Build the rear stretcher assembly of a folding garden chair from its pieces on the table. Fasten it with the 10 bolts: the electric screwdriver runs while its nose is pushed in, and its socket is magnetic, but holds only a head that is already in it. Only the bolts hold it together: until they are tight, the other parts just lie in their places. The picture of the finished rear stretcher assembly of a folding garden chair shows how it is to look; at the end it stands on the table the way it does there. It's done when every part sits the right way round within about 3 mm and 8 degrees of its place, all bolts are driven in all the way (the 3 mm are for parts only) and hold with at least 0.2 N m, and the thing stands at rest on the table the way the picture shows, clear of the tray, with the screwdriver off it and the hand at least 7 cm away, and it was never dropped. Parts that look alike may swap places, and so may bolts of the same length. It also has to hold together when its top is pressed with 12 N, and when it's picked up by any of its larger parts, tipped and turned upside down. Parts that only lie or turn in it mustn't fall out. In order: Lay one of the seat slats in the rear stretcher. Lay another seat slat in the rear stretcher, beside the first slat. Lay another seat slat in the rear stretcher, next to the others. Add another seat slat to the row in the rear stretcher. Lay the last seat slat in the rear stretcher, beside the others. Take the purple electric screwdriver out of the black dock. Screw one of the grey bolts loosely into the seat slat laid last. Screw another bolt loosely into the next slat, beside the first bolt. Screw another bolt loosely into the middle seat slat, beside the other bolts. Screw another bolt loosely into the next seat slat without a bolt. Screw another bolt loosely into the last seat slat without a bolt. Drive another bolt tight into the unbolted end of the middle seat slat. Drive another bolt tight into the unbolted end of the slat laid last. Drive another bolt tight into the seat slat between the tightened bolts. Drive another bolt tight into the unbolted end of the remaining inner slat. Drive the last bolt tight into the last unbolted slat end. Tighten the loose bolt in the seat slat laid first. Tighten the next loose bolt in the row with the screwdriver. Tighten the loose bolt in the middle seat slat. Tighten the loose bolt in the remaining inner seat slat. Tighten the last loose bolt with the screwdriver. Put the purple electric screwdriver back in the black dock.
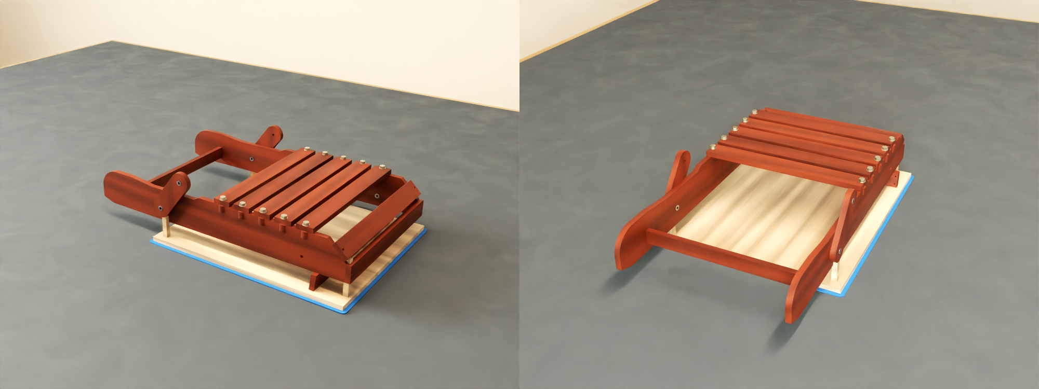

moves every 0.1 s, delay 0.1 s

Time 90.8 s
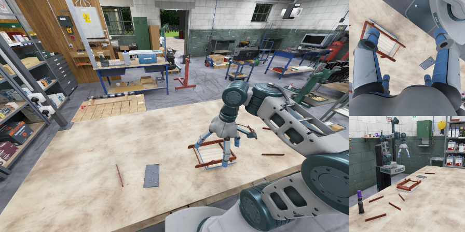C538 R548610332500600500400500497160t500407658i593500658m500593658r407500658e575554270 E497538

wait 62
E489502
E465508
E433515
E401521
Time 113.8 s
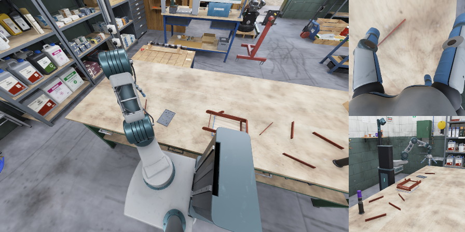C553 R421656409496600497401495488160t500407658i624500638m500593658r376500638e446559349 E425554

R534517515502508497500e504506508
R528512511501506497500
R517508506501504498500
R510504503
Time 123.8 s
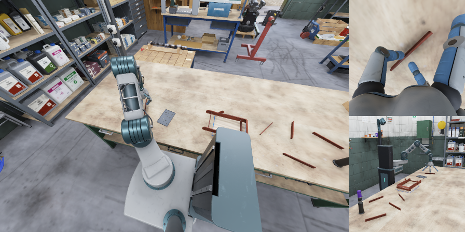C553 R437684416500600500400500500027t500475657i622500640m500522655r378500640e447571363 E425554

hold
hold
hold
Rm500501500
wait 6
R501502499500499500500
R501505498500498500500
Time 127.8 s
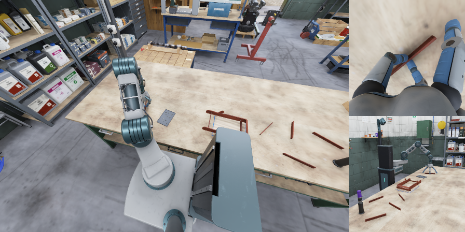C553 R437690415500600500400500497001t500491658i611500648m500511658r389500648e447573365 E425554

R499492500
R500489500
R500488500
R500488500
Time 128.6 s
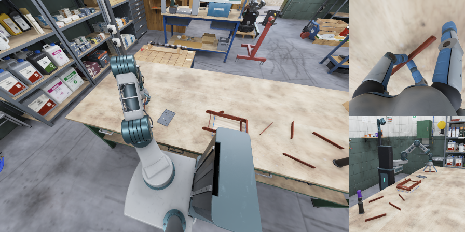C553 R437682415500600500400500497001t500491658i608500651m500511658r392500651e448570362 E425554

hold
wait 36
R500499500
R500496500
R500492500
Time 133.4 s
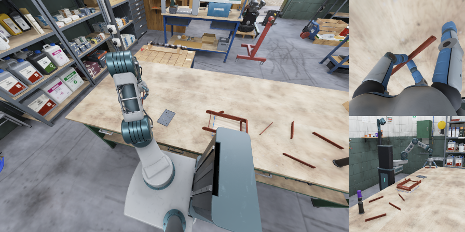C553 R437665415500600500400500497001t500491658i608500651m500511658r392500651e449562355 E425554

R500494500
hold
hold
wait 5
B496500500
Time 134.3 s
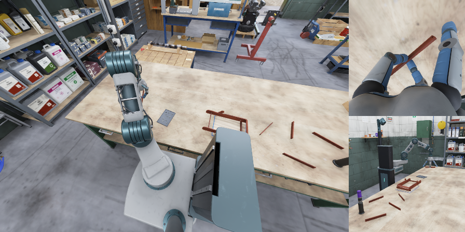C553 R437663415500600500400500497001t500491658i608500651m500511658r392500651e449562353 E425554

B490500500
B483500500
B476500500
R501500500 B469500501
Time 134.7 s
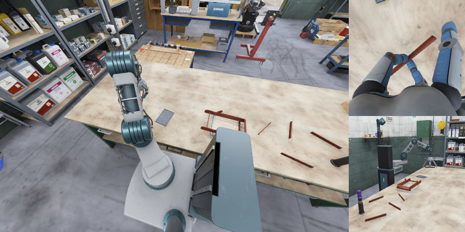C553 R437663415500600500400500497001t500491658i608500651m500511658r392500651e450562353 E425554

B463500501
R500500500 B458500501
R500500500 B452500500
B447500501
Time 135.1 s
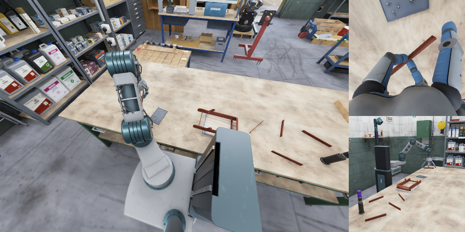C553 R437663415500600500400500497001t500491658i608500651m500511658r392500651e450562354 E425554

R501499499 B443500501
B439500501
B436500501
B433500501
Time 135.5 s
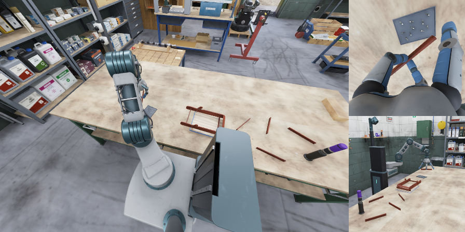C553 R437663415500600500400500497001t500491658i608500651m500511658r392500651e450562353 E425554

B431500501
B430500501
B429500501
R499500500 B429500501
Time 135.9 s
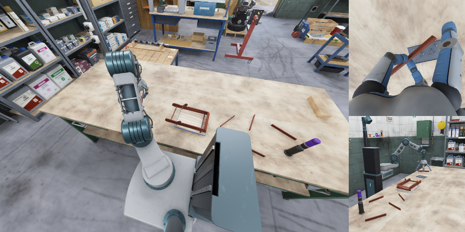C553 R437663415500600500400500497001t500491658i608500651m500511658r392500651e449562354 E425554

B429500501
Rt500505498 B431500501
B433500501
B436500501
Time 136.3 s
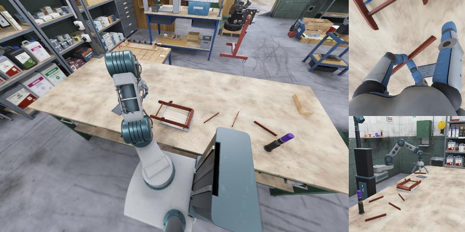C553 R436663415500600500400500497001t500491658i608500651m500511658r392500651e449562354 E425554

Rt500505497 B439500501
B443500501
B447500501
B452500501
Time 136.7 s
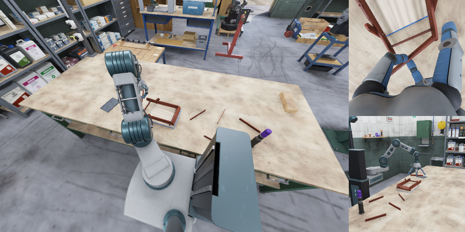C553 R436663415500600500400500497001t500491658i608500651m500511658r392500651e449562354 E425554

R500500500 B457500501
B463500501
B469500500
R500500501 B476500500
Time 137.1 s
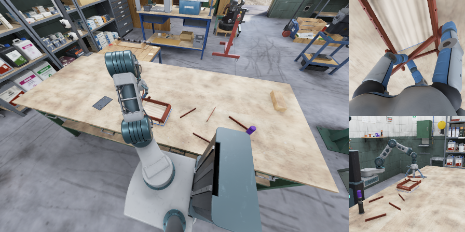C553 R437663415500600500400500497001t500491658i608500651m500511658r392500651e449562354 E425554

B482500500
B489500500
hold
hold
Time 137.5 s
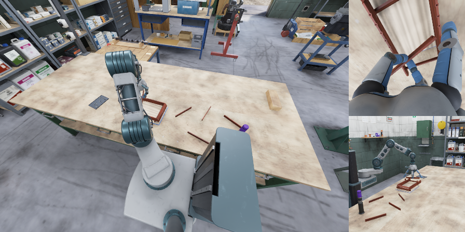C553 R437663415500600500400500497001t500491658i608500651m500511658r392500651e449562354 E425554

hold
hold
hold
hold
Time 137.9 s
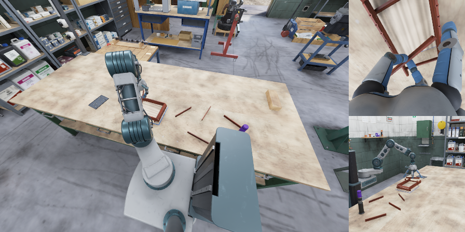C553 R437663415500600500400500497001t500491658i608500651m500511658r392500651e449562354 E425554

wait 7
Rm500490495
hold
hold
R501500499
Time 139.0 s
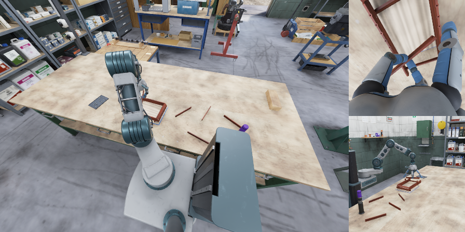C553 R437663415500600500400500497001t500491658i608500651m500511658r392500651e449562354 E425554

R505499496500501500500
R509498493500503500500
R513498492500505500500
R516499490499507498500
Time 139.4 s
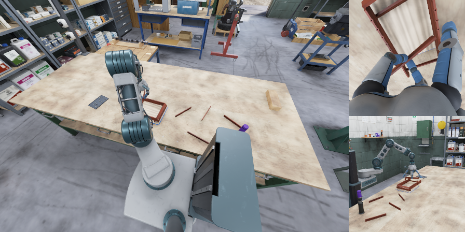C553 R439662413500600500400500500001t500491658i608500651m500511658r392500651e450561352 E425554

R520498487498509495500
R522497484498510493500
R525496482498510491500
R527497481497510490500
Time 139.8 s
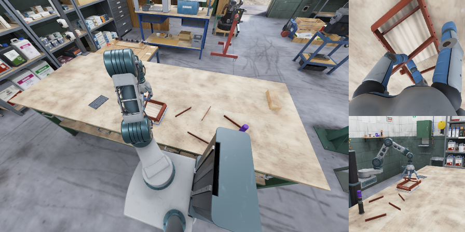C553 R448661407507600498401507513001t500491658i608500651m500511658r392500651e452558349 E425554

R526498482497510488500
R524500483497510487500
R520503486498509487500
R517507488498507487500
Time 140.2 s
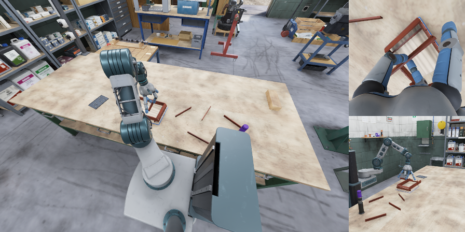C553 R460661399523597491407524527001t500491658i608500651m500511658r392500651e450557346 E425554

R512511492498505488500
R507514496497503489500
R503516498497502491500
R500516499498501493500
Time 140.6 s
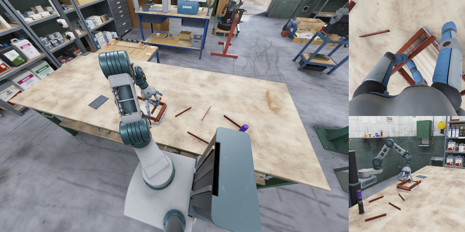C553 R465666396537592486414540532001t500491658i608500651m500511658r392500651e446560350 E425554

R499512500
R500508499
hold
hold
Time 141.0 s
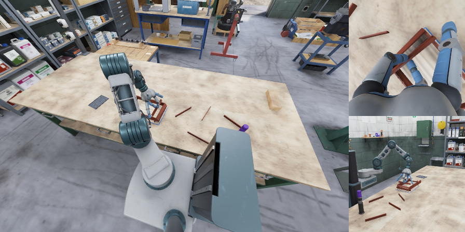C553 R465670395541590484416544532001t500491658i608500651m500511658r392500651e443564354 E425554

hold
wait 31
R500504500500499500500
R500509500
R501509500499499500500
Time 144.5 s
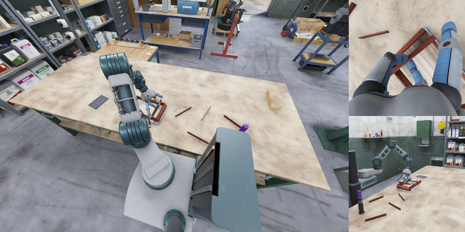C553 R465671396541590485416544531001t500491658i608500651m500511658r392500651e443565355 E425554

R501506500
R501504501
R500503500
R500502500
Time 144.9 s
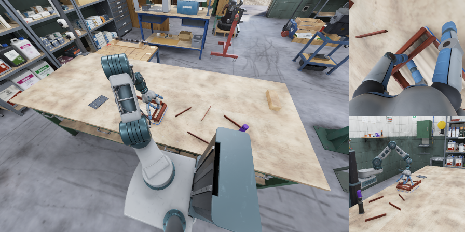C553 R465674396541590484416544530001t500491658i608500651m500511658r392500651e443566356 E425554

hold
hold
hold
R501501500
hold
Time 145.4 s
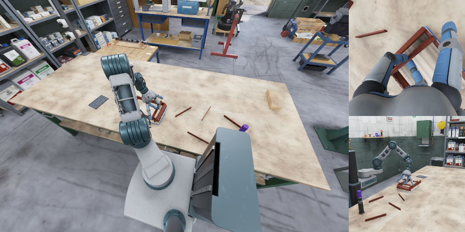C553 R465674396541590484416544530001t500491658i608500651m500511658r392500651e443566357 E425554

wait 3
Rt500504498m500494497
R500502500t500501499m500498499
Rt500499500m500501500
Rt500497500m500504500
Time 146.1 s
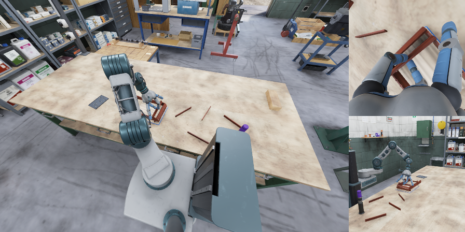C553 R465674396541590484416544530001t500491658i608500651m500511658r392500651e443566357 E425554

Rt500496500m500505500
hold
Rt500497500i505500496m500501500r495500496
Ri511500492r489500492
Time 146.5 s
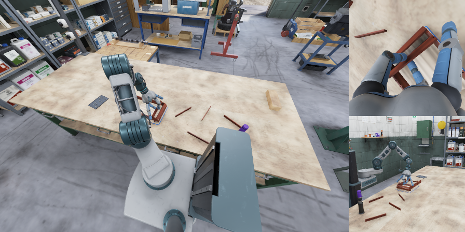C553 R465675396541590484416544530009t500487658i608500651m500515658r392500651e443567357 E425554

Rt500495499i513500490m500503499r487500490
R500501500i511500492r489500492
Rt500494500i507500494m500505500r493500494
R500501500t500494500i504500496m500506500r496500496
